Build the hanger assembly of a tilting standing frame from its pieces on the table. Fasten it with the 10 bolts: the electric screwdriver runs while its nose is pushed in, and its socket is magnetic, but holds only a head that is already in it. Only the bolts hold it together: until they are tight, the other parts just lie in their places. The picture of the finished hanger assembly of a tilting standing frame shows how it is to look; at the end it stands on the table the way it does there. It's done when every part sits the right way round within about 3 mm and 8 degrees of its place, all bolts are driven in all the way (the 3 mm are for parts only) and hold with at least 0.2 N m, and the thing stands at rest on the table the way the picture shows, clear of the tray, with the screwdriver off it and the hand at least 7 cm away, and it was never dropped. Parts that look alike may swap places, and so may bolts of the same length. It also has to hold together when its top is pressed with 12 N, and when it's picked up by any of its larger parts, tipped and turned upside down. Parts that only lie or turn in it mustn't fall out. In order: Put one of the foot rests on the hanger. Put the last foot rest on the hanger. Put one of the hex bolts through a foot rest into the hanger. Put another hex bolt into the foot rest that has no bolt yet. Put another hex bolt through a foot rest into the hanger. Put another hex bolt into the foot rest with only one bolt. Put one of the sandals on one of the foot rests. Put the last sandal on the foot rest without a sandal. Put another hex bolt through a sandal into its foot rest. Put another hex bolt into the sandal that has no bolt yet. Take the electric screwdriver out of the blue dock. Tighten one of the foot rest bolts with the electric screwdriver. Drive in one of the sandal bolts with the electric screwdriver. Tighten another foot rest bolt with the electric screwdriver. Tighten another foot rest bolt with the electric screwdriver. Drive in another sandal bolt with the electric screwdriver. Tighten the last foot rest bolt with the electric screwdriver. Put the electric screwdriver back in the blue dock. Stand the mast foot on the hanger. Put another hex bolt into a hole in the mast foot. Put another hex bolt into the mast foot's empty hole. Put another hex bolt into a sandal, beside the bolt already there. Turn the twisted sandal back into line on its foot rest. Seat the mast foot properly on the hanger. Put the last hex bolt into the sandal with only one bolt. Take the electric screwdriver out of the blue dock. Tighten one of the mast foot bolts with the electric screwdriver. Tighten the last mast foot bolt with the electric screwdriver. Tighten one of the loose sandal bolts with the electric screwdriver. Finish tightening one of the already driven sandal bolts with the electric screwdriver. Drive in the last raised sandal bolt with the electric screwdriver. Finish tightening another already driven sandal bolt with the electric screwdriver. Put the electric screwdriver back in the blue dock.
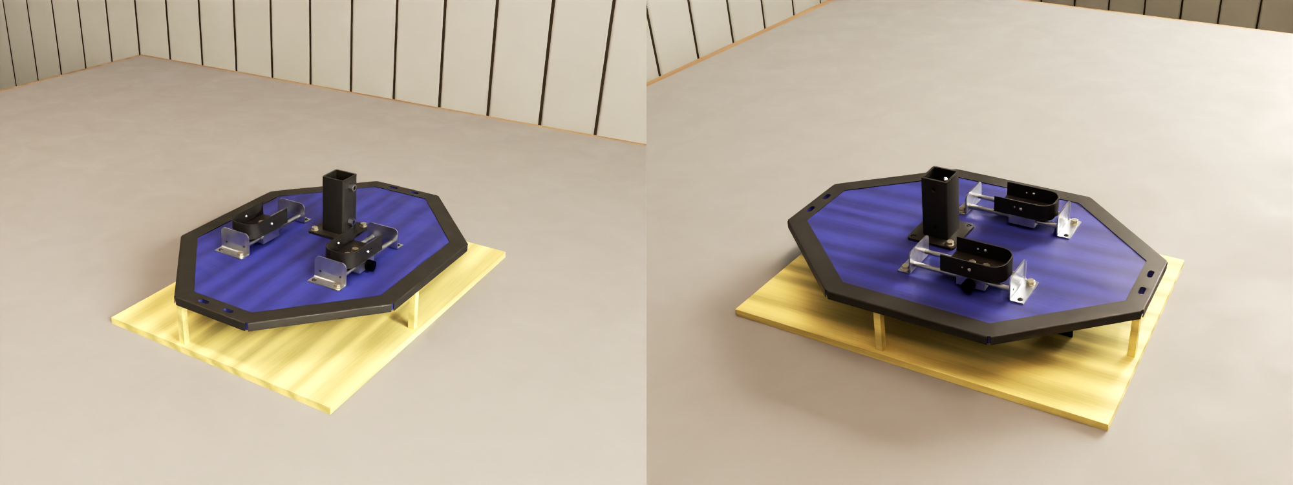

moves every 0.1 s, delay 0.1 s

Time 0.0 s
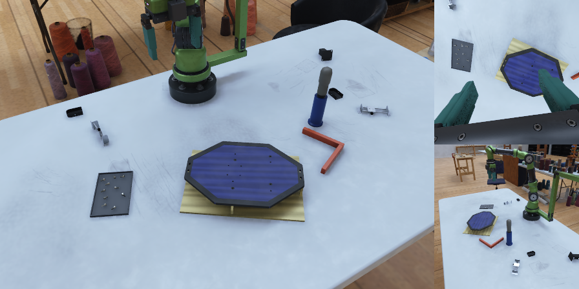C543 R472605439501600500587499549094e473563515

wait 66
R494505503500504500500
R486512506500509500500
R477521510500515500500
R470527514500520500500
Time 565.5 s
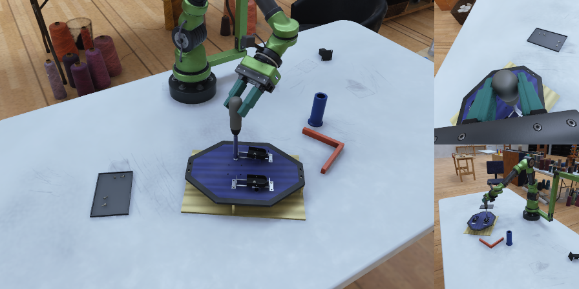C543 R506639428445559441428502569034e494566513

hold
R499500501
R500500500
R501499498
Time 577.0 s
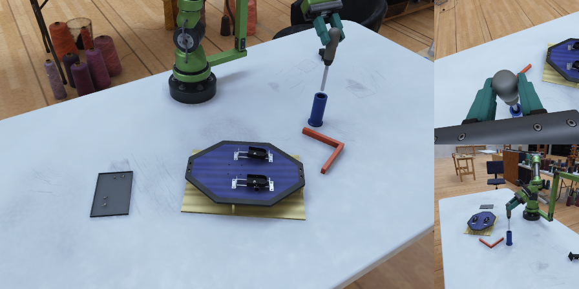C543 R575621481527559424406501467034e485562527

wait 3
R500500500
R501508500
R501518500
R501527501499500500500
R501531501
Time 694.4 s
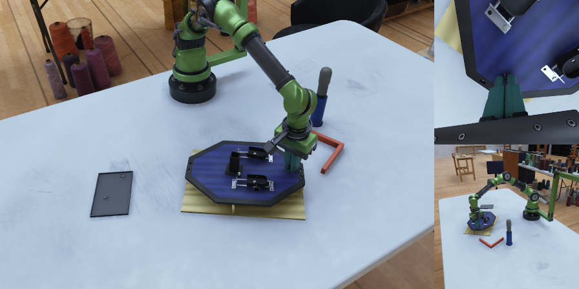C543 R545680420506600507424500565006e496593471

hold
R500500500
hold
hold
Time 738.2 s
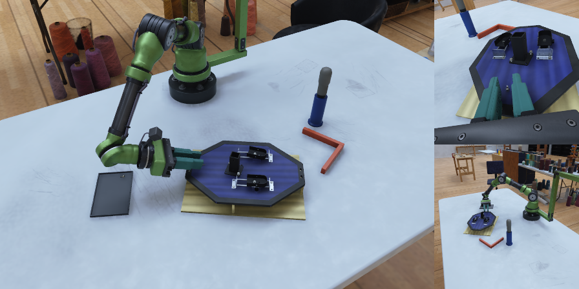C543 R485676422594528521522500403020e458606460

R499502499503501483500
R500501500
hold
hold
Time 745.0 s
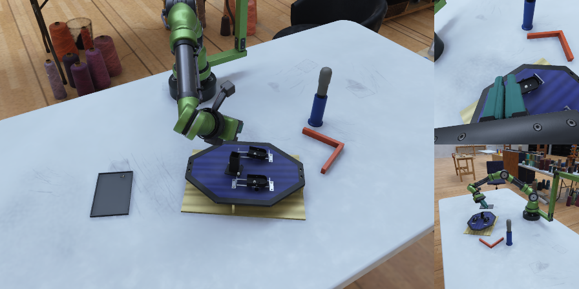C543 R510654432542563565587493450006e477592467

R524504503482479504500
R524510503482480502500
R522516502484482501500
R514524501490489501500
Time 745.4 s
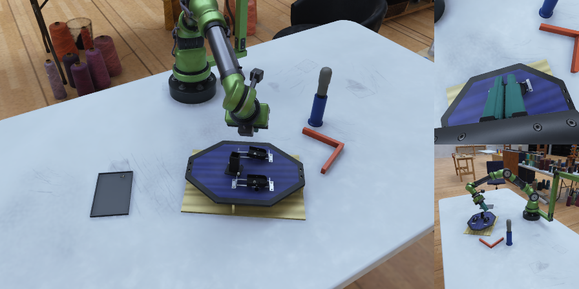C543 R520657433518582555598490482006e486587472

R506529500495495500500
R501528500
R500522500
R499513499
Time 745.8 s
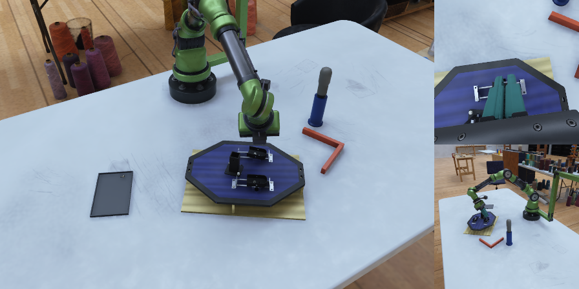C543 R524668434512587548599489494006e490588472

hold
hold
hold
hold
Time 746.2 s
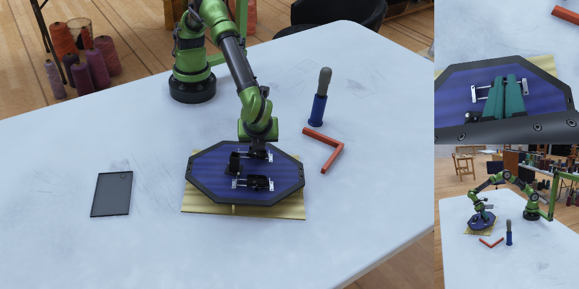C543 R524671433512587548599489493006e490590471

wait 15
R500501500
R500504499500501500500
R500506498
R500506498500501500500
R500506499
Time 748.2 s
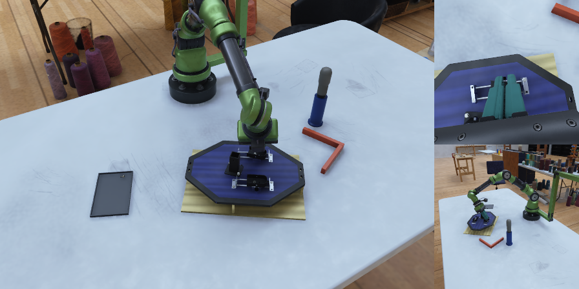C543 R524672433513587548599490493006e490590471

R500505500
R500504500
R500503500
R500502500
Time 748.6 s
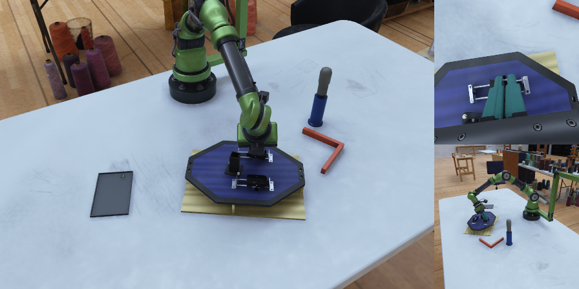C543 R524675433513587548599489492006e490591470

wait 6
R500500501
R500500500
R500500499
hold
R500501499
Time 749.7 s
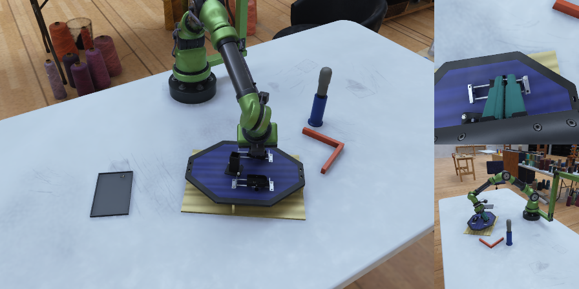C543 R524675433513587548599489492006e490591470

R500502500
R500502500
R500501499
hold
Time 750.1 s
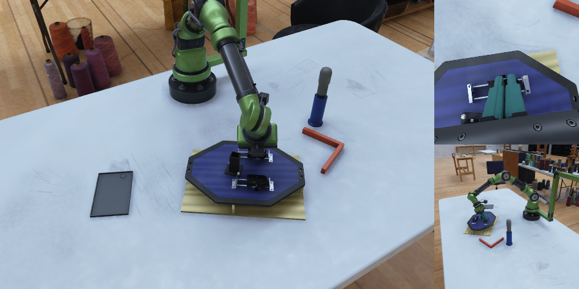C543 R524675432513587548599489492006e490592470

R500500499
R500500498
R500501499
hold
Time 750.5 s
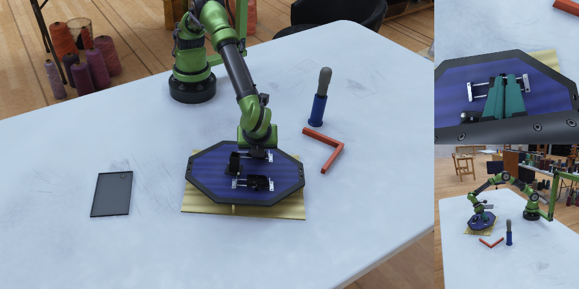C543 R524675432513587548599490492006e490592469

R501501501
hold
hold
hold
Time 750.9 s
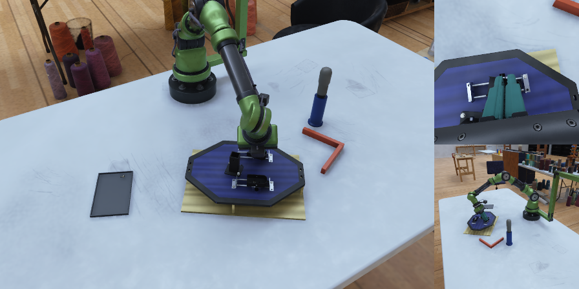C543 R524676432513587548599490492006e490592469

hold
hold
hold
hold
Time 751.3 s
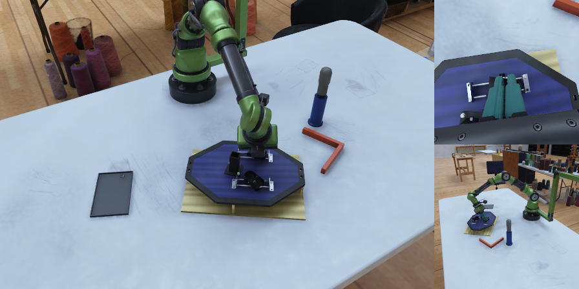C543 R524676432513587548599490492006e491592469

hold
hold
hold
hold
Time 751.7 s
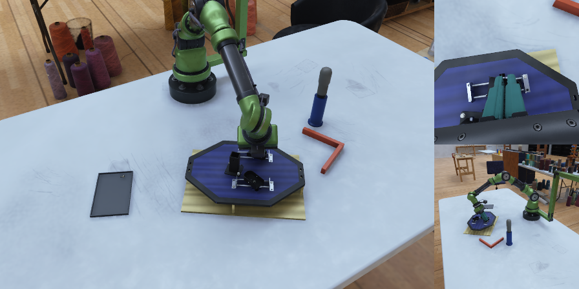C543 R524676432513587548599490492006e491592469

hold
hold
hold
hold
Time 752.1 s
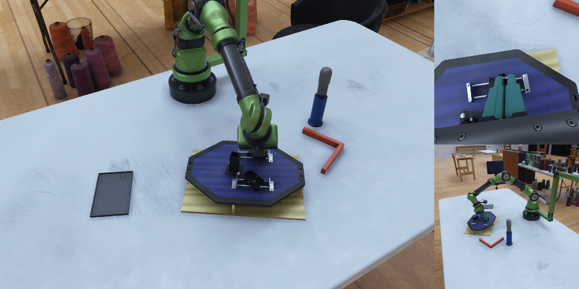C543 R524676432513587548599490492006e491592469

hold
hold
R500500500500498500500
R500500501500495500500
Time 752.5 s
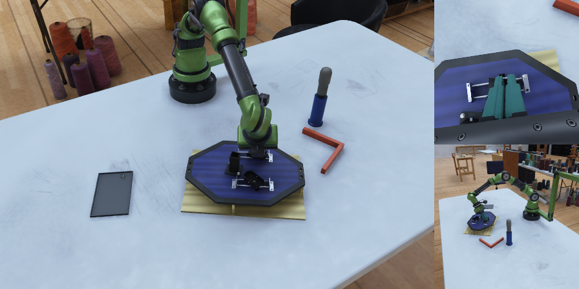C543 R524676432513587548599490492006e491592469

R500500501500493500500
R500500501500492500500
R499500501500492500500
R500500501500492500500
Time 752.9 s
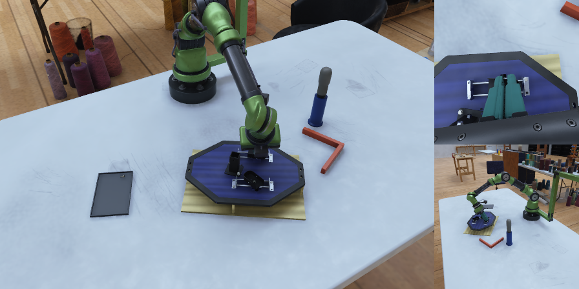C543 R524676432507587549599490503006e492593469

R500500501500494500500
R500500500500497500514
R500500500500499500504
hold
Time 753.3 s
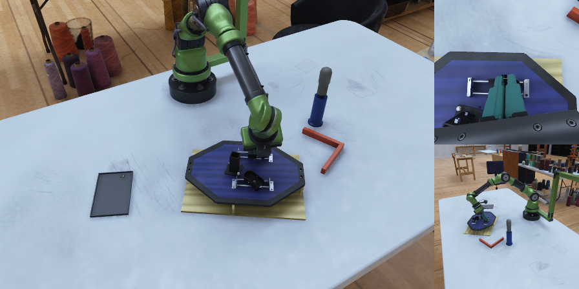C543 R524675432504587549599490510006e493594469

R500498501
R500494501
R501490500
R500487499500500500540
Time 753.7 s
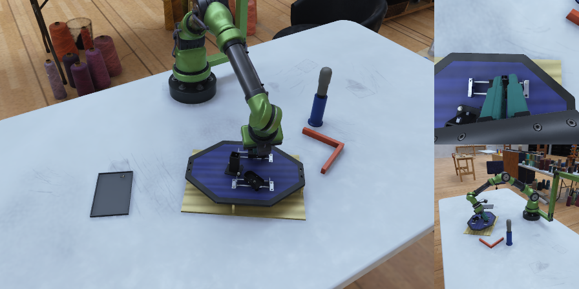C543 R524674433504587549599490510010e492593469

R500486500500500500540
R500485500500500500540
R501488500500500500540
R501494500500500500532
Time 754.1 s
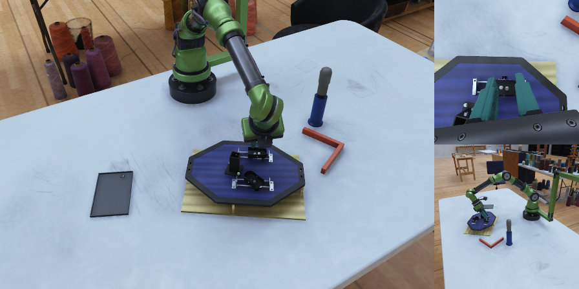C543 R524668433504587549599490510035e492591471

hold
hold
hold
hold
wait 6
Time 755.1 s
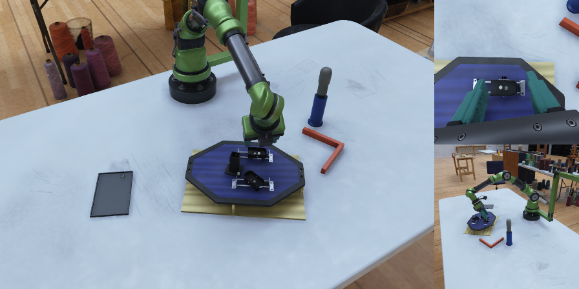C543 R524667433504587549599490510060e492591471

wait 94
R500496500
R500486500
R500476499
R498469496498498500500
R496470490494494500500
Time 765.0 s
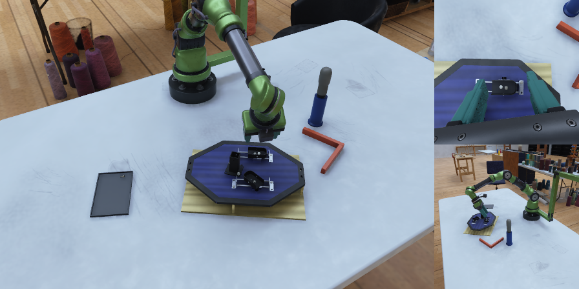C543 R524662433504587549599490510060e492589472

R494479478488487500500
R494489468484481499484
R494496465481479498500
R495501465481478497500
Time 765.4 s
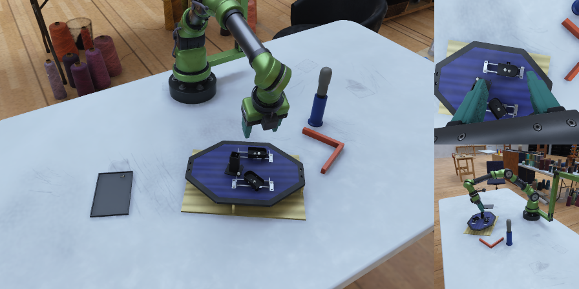C543 R522652424497594535596492529060e492587474

R495503464481478495500
R495509467483480494500
R497520477487485494500
R499529487492491496500
